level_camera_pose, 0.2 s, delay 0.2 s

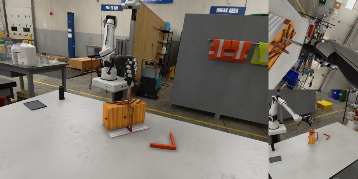R -2 194 828, 16 32 -93, 99 -1 17, 0, tips 92 136 113, 31 50 89, 8 51 78, -17 52 69, -42 62 70. Base. Camera 503, 3 30 95, 100 -10 0
R500549457516532407599499517000t500500500i500500500m500500500r500500500l500500500 B500500500

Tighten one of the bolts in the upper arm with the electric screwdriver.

R499552457516533407599499517000t499500500i500501498m500503500r500502499l500501499
